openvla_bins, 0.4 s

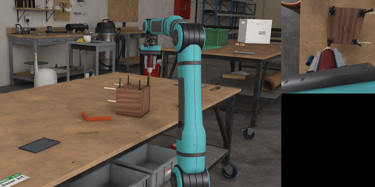R 53 -152 2085, -3 98 21, -99 -5 9, 35. Base. Camera 555, 3 -98 -21

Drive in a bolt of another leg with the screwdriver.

128 128 128 128 128 128 0 128 128 128
